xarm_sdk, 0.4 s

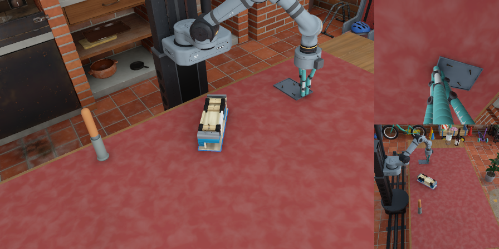R 532 282 23, 1 0 -100, -47 -88 0, 8. Base. Camera 1436 -639 906, -72 29 -63, 46 88 -13
arm.set_servo_cartesian([531.7, 282.4, 23.1, -179.9, -0.4, -28.2])
arm.set_gripper_position(53)
base.move(0.0, 0.0, 0.0)

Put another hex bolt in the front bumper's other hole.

arm.set_servo_cartesian([532.9, 281.7, 24.6, -179.8, -0.5, -28.2])
arm.set_gripper_position(0)
